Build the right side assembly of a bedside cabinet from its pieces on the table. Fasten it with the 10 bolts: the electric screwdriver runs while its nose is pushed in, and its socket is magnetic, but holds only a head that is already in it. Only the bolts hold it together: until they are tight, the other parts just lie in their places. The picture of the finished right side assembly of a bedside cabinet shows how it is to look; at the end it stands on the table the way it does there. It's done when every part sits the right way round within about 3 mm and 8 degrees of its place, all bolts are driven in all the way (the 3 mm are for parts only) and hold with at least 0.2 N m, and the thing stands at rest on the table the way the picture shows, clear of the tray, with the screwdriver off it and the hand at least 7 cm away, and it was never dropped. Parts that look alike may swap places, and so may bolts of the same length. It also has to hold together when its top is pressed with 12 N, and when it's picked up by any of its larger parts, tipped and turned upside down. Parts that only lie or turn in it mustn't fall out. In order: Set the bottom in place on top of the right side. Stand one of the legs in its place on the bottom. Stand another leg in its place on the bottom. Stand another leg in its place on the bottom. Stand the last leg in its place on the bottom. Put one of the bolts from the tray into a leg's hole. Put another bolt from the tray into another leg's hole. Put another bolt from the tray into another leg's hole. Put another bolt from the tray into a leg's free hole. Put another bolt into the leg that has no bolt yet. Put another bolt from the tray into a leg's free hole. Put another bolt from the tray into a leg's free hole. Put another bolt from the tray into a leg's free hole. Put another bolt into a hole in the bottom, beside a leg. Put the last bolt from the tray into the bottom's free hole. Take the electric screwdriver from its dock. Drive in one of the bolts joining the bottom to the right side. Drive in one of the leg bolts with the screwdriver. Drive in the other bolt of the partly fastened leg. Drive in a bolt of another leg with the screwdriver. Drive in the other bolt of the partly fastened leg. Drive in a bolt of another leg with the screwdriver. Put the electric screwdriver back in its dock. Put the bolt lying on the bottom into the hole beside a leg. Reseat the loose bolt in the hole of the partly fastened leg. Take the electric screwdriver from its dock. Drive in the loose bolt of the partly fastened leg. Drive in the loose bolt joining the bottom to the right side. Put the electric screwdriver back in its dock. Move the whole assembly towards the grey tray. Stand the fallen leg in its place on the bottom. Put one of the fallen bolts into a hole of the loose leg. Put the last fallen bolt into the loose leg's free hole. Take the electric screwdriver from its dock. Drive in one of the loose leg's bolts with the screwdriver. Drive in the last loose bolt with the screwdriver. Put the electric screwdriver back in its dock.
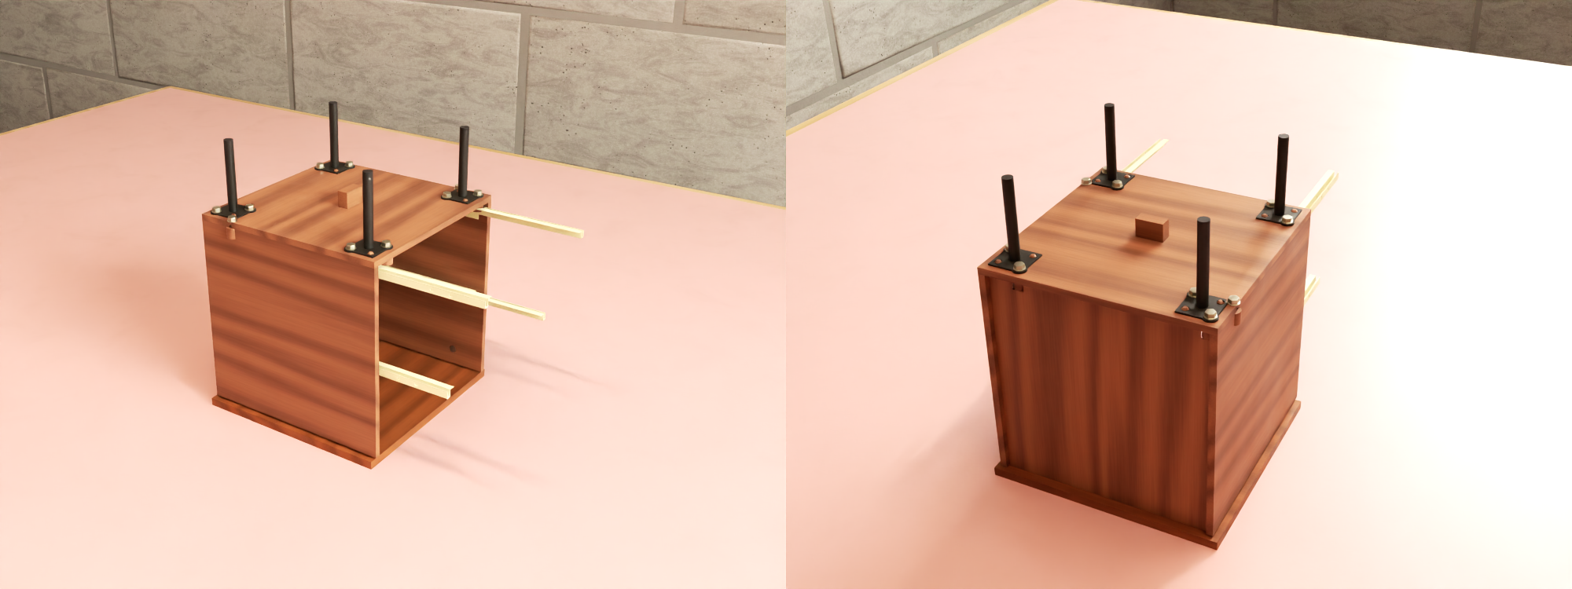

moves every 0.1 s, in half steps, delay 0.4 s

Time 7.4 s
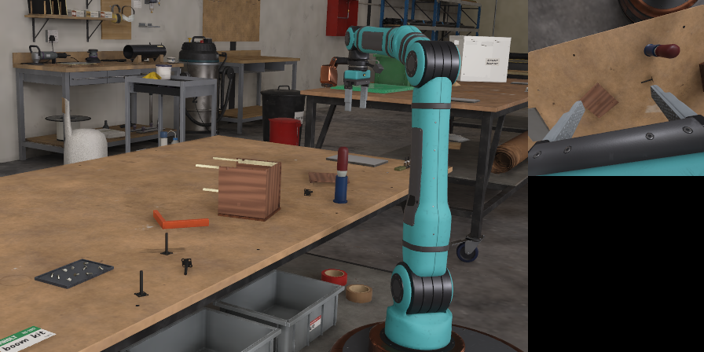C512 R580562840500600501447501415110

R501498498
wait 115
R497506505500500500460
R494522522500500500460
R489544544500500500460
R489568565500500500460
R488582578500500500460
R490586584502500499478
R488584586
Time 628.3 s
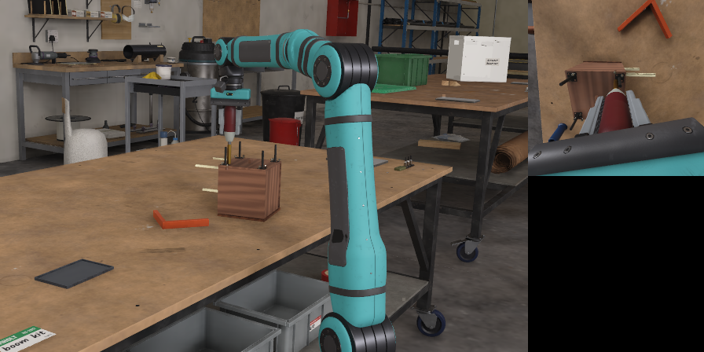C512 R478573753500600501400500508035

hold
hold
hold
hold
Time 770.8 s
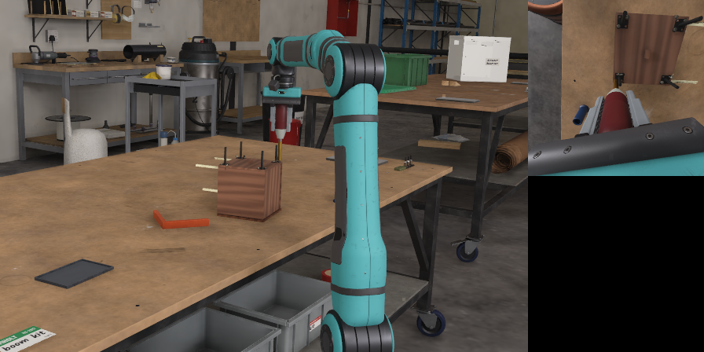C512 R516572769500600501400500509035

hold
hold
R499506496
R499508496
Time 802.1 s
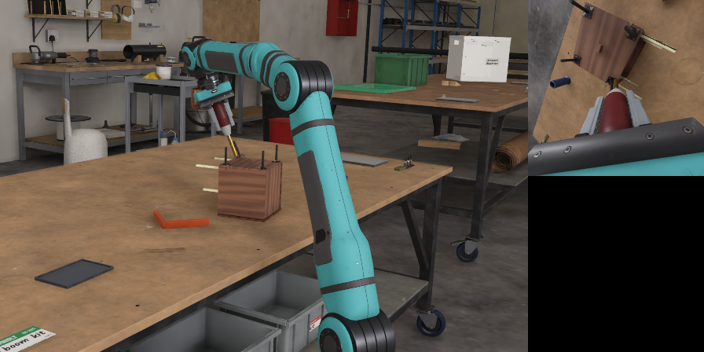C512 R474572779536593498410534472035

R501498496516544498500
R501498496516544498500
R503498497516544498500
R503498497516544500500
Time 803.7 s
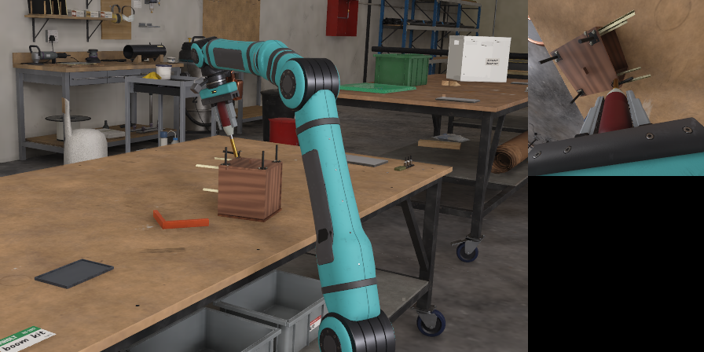C512 R476572778528596498415526547035

R518492497498474517500
R518494497498474517500
R517494495498476517500
R514496496500480516500
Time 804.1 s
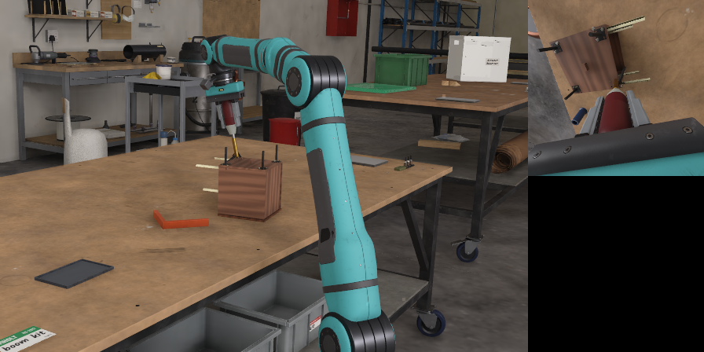C512 R479571778520598499408519533035

R514496496502486514500
R510496497501488512500
R510496497501490510500
R506496498
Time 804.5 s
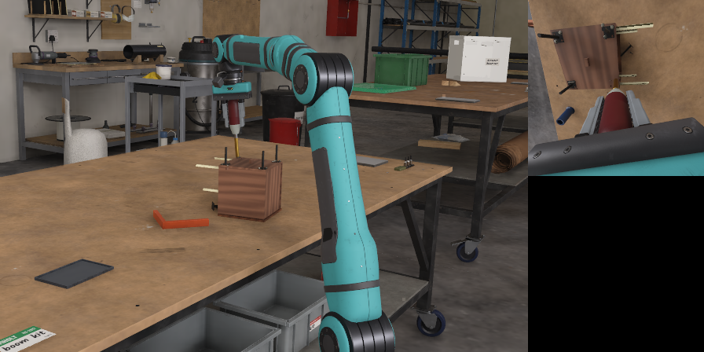C512 R481571778510600499402510518035

hold
hold
hold
hold
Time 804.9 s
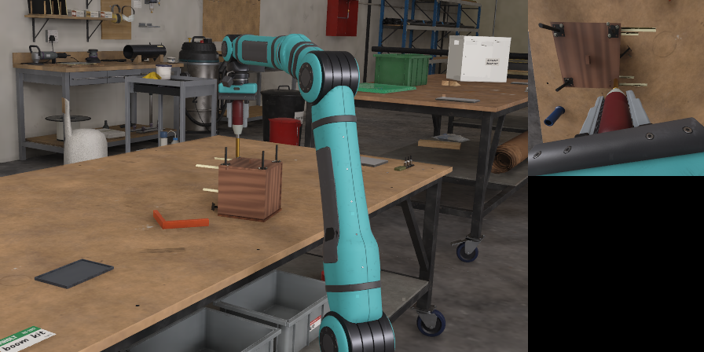C512 R483571778502600500401502510035

hold
hold
hold
hold
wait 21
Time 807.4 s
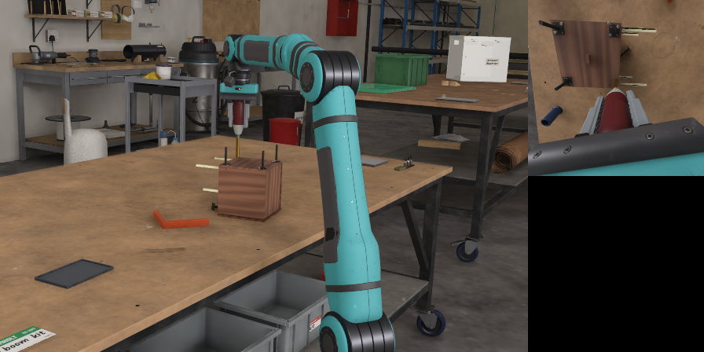C512 R483571778501600500400501509035

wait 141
R501494496
R501490496
R501488496
R501486496
R501486498
R501486498
R501488498
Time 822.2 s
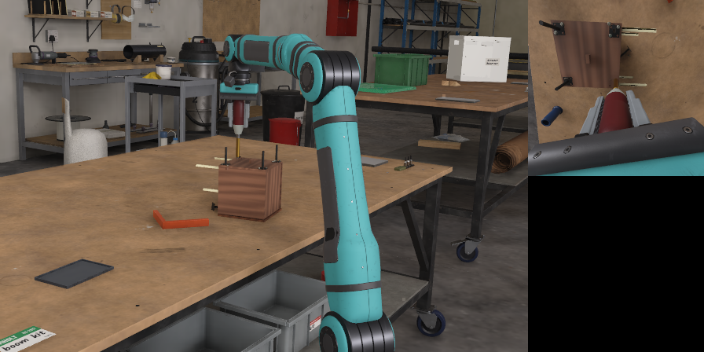C512 R484571777501600500400501509035

R501488498
R501484498
R499478498
R499474498
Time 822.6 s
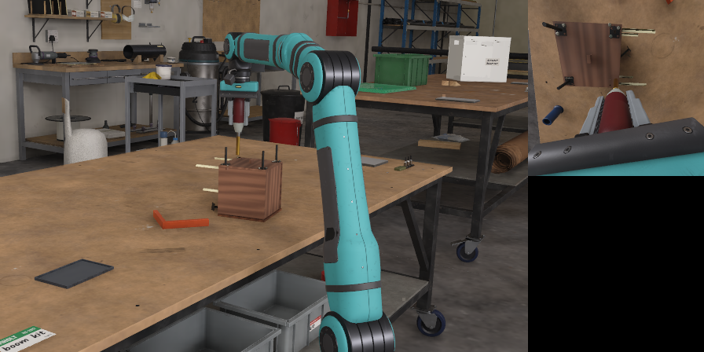C512 R484569777501600500400501509035

R499472498
R501476498
R501484498
hold
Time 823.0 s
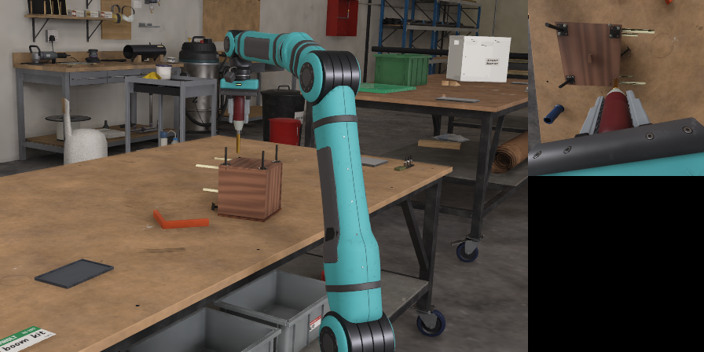C512 R484567778501600500400501509035

hold
hold
hold
hold
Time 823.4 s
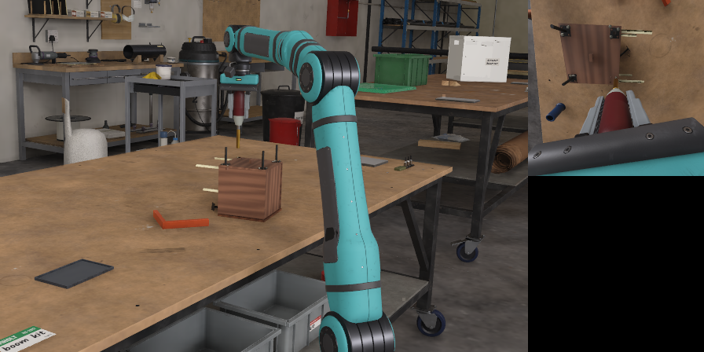C512 R484564778501600500400501509035

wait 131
R504494499
R515492508496500501500
R531488523490500503500
R553484544482500503500
R570478560476500502500
R579472568471500502500
R579470568471500502500
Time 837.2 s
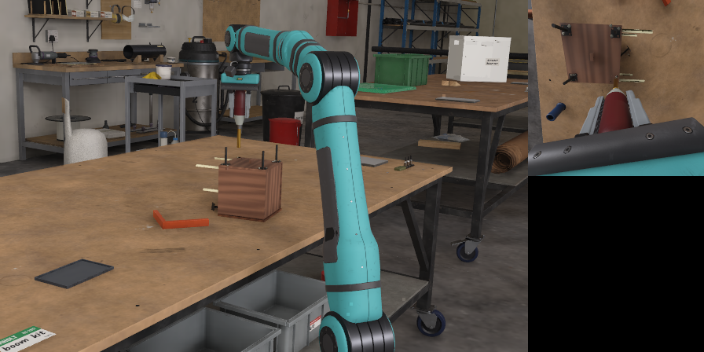C512 R485563778500600499400500509035

R569474554476500502500
R554480539482500501500
R532488518
R514492507
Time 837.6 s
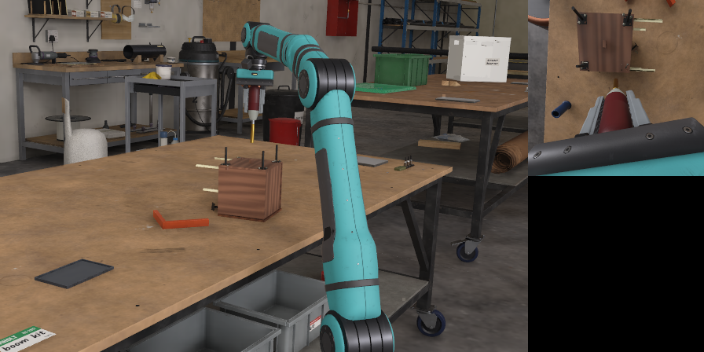C512 R496560789499599485400500509035

hold
hold
hold
hold
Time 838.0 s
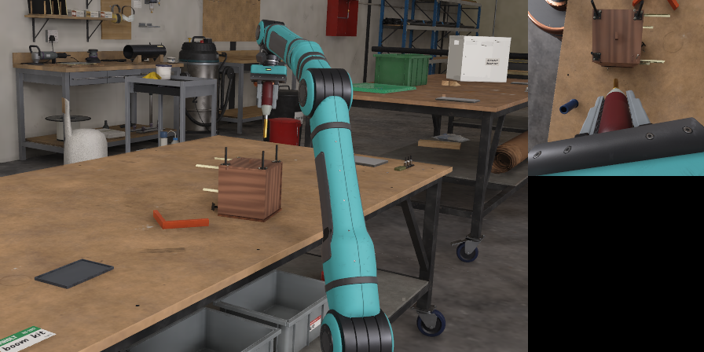C512 R505558796498597475400500509035

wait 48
R506496498
R525502499502500501500
R549510503506500500500
R581520507510500499500
R601528512512500499500
R614530515514500498500
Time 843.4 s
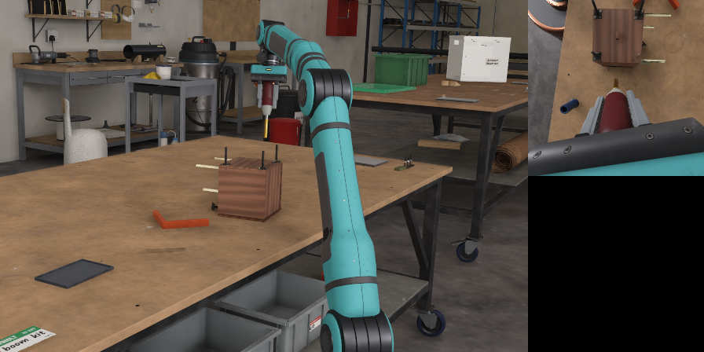C512 R505558796498597475400500509035

R616530516516500500500
R618528516516498498500
R619526511516498498500
R619526511516500498500
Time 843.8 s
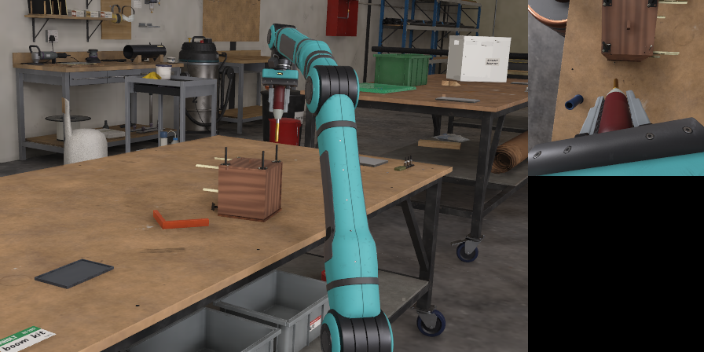C512 R516562797498598479400500509035

R619522511516500498500
R617522510516500498500
R614528506514500498500
R601542504514500498500
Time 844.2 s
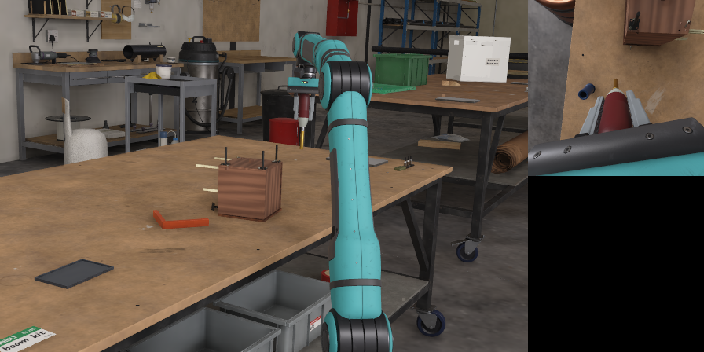C512 R537568800499599488400500508035

R582552503512500499500
R549556505
R522548504
R505530503
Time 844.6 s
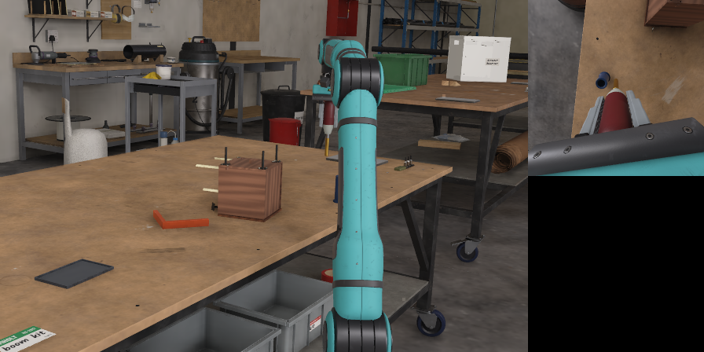C512 R557573802499600497400500509035

hold
hold
hold
hold
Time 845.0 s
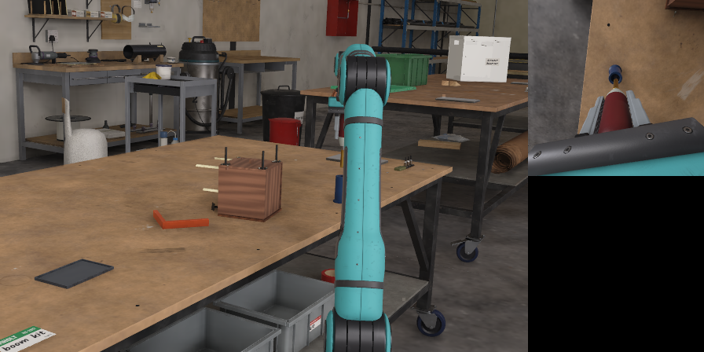C512 R567583803500600501400500509035

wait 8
R499498498
R499518498
R499542498
R501570496
R501580496
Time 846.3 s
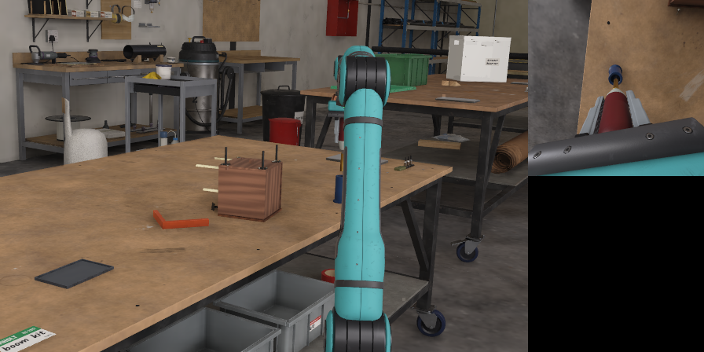C512 R567585803500600502400500509035

R501574496
R502556499
R502530499
R502510499
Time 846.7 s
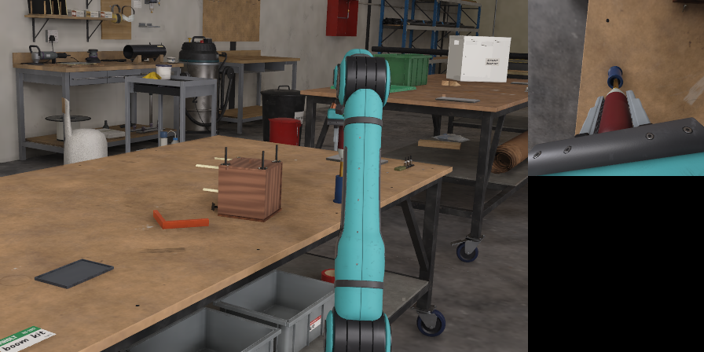C512 R567593803500600501400500509035

hold
hold
hold
hold
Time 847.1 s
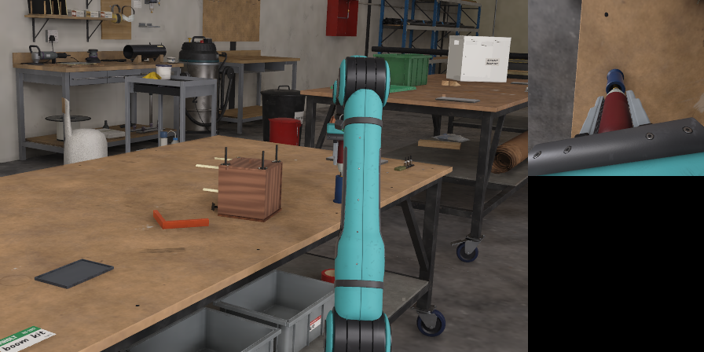C512 R567603803500600502400500509035

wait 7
R499496498
R501500498
R502502499
R502504499
R502504499
R501504498
R501506498
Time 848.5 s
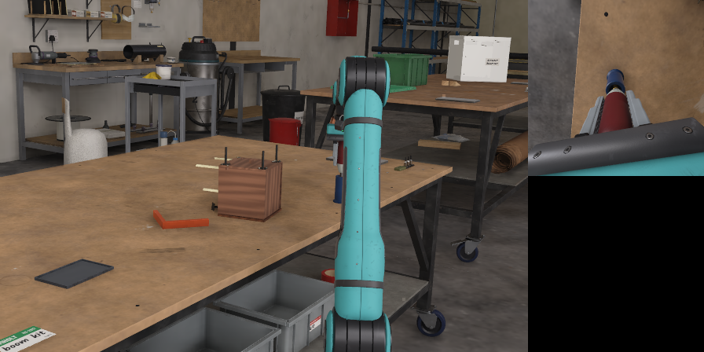C512 R567604803500600502400500509035

R501506498
R501506498
R501506498
R501506496
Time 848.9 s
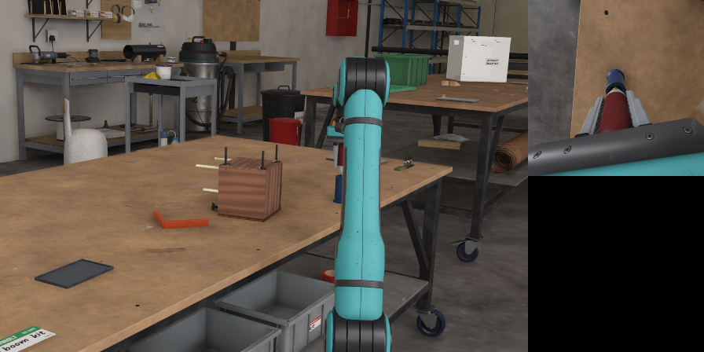C512 R568605804500600502400500509035

R501506496
R499506496
R499506498
R499506498
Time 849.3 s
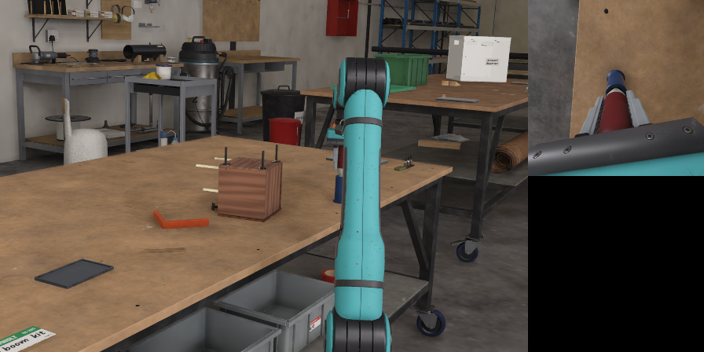C512 R568607804500600502400500509035

hold
R501496498
hold
hold
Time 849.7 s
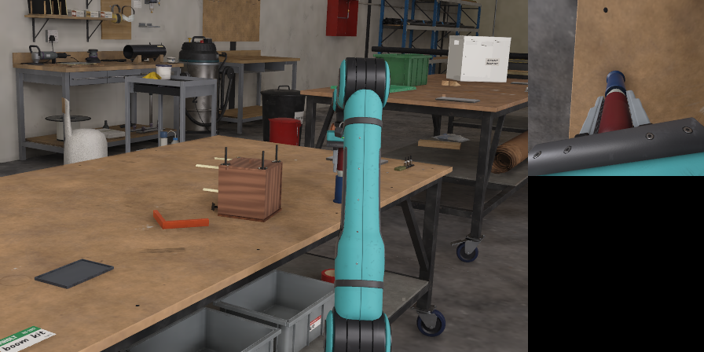C512 R568609804500600502400500508035

hold
hold
hold
R501496498500500500525
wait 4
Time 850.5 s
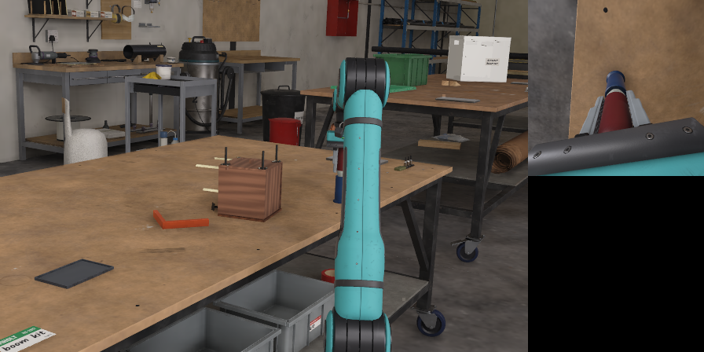C512 R568609804500600502400500508035

hold
hold
hold
hold
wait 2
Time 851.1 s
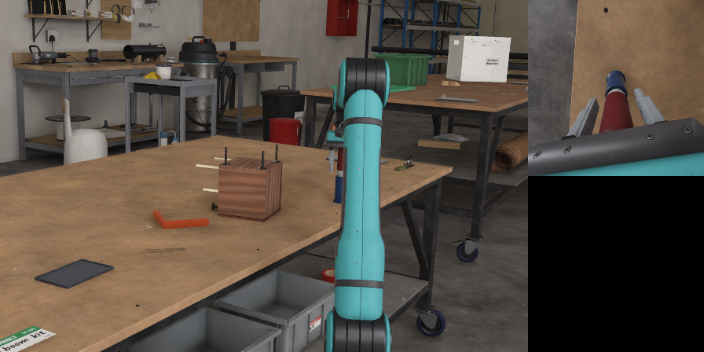C512 R568609804500600501400500509060

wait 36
R499494496
R499472496
R499444496
R501408498
R498388499
R483386492501504498500
R460398482505508496500
R428430470509516494500
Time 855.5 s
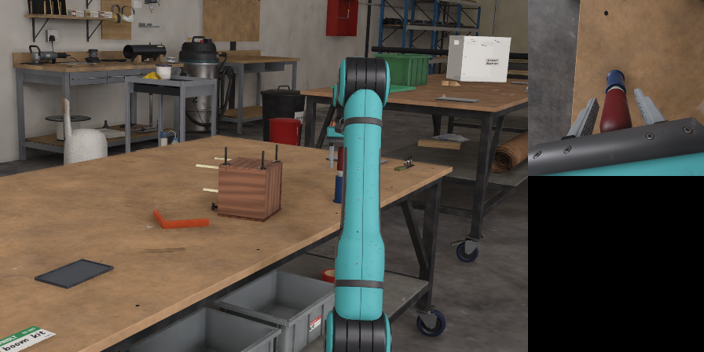C512 R568604803500600502400500509060

R400460461512522491460
R381486458514526490460
R377498459516528489460
R379498458516528491477
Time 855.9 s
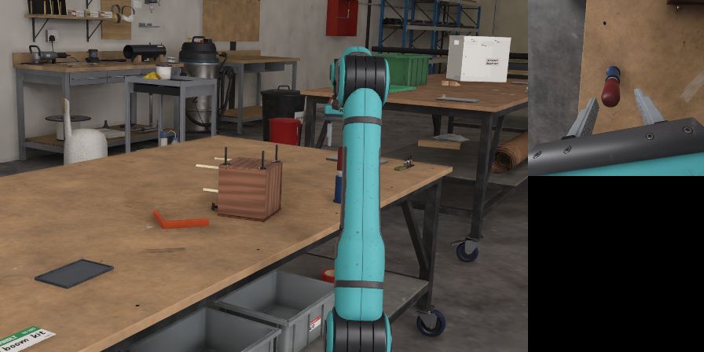C512 R564585802501600503401501511060

R381498460516526491500
R379494460516526491500
R379494460517526493500
R377494459517526493500
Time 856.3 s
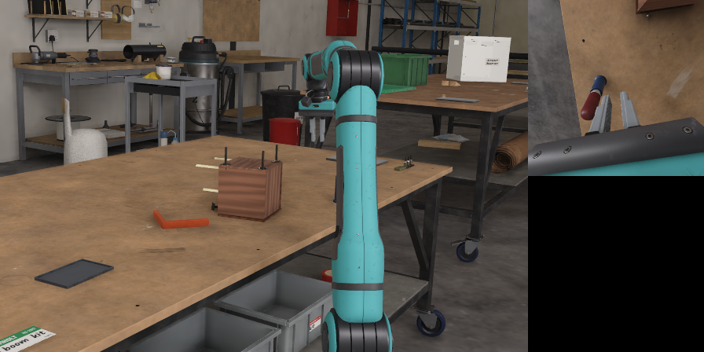C512 R544583796509599511404505527012

R378496456517526495500
R377496459519526495500
R379496460519526495500
R382496462519524495500
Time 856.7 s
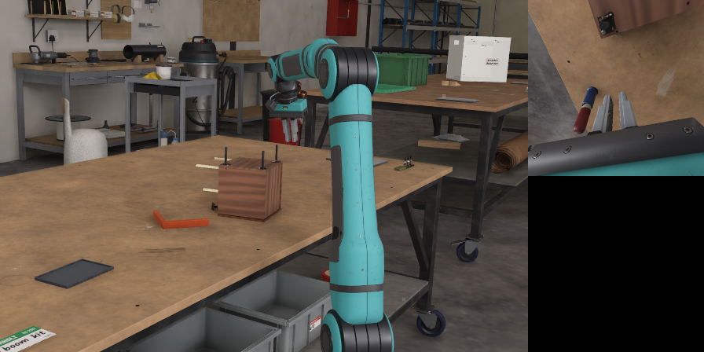C512 R522582789516597519410507543012

R391498463517524495500
R409498471516520498500
R430498478512514499500
R459496488506508500500
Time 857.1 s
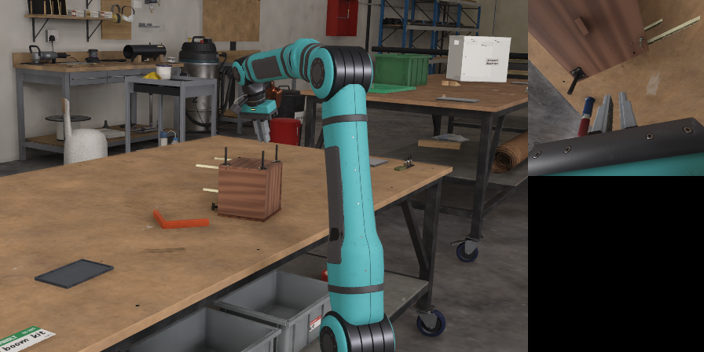C512 R501582783523594526418504557012

R481496493
hold
hold
hold
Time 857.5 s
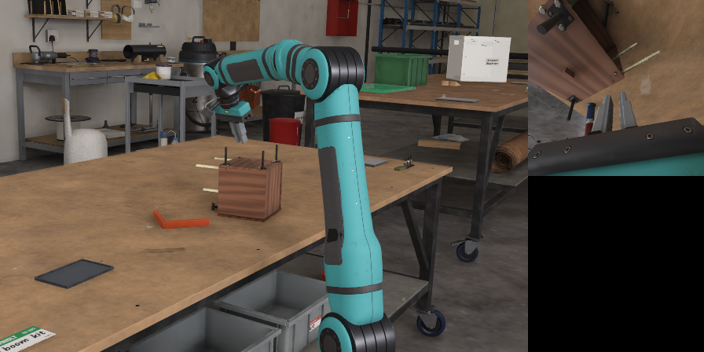C512 R486582779528591532425500566012

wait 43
R499500498503502497500
R500510500512504491500
R500520500520506482500
R502530499528508474500
R502532499531510471500
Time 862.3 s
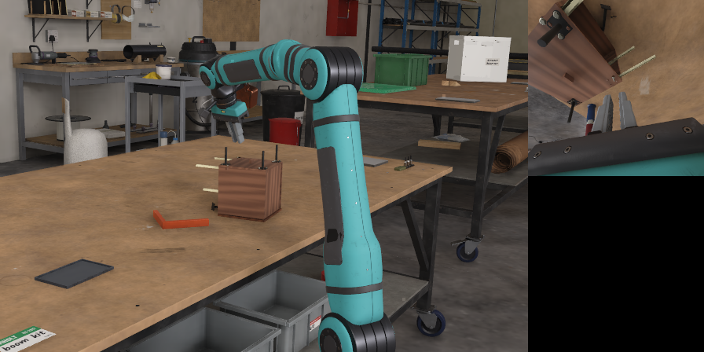C512 R484582778528591531425500567012

R502528499528510474500
R502522499522506482500
R502516499
R501514498
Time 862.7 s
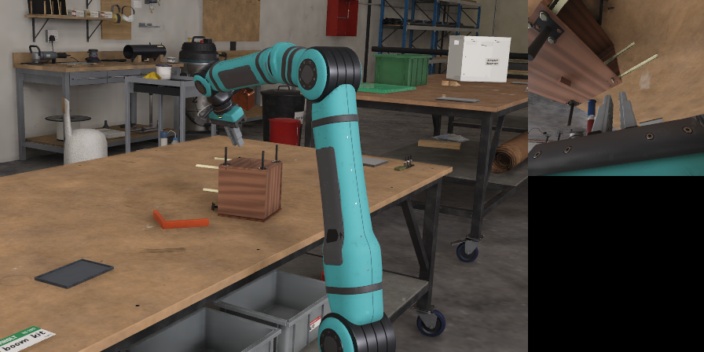C512 R484585779537585539428500569012

R501508498
hold
hold
hold
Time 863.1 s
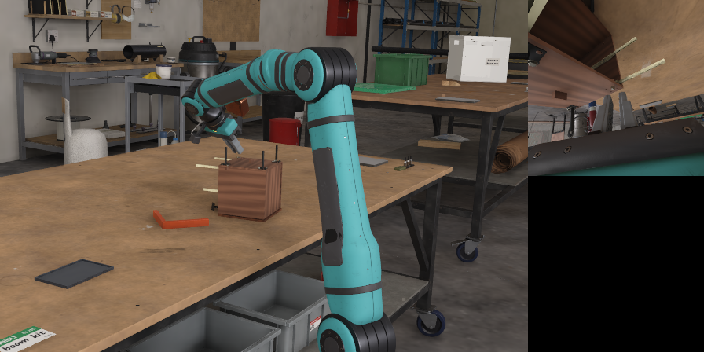C512 R484590779549573548431499572012

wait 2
R501498498
R503502497
R503504497
R503504495
R501504496
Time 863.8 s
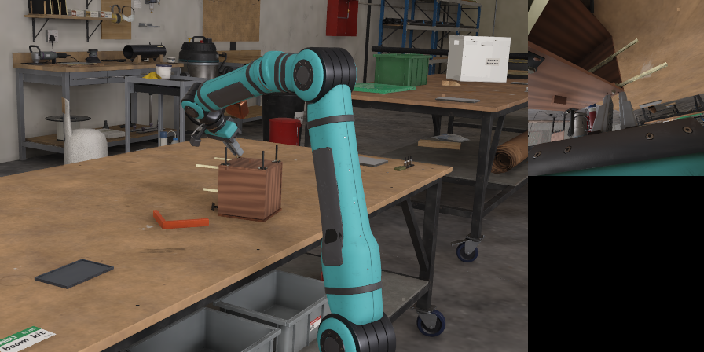C512 R484592779549573548431499572012

R501504496
R501504498
R501504498
R501496498
